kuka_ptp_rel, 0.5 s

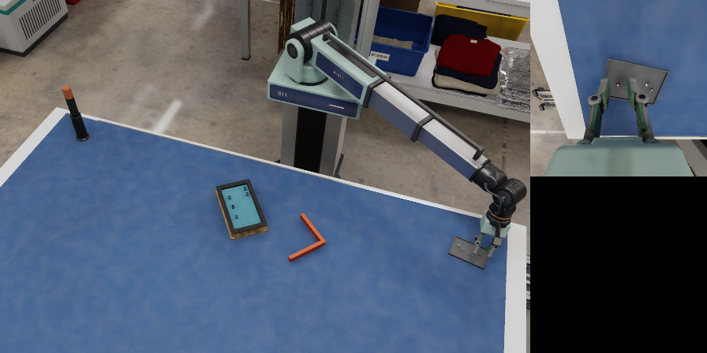R joints -59 85 182 182 -9 -79 -123, 518 702 46, 18 1 -98, 5 -100 0, 28. Torso joints 605. Base. Camera 1594 343 1390, -63 -21 -75, -33 95 1

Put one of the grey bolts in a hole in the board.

PTP_REL {A1 0.28, A2 -0.10, A3 -2.4, A4 -2.4, A5 0.91, A6 1.72, A7 -8.43}
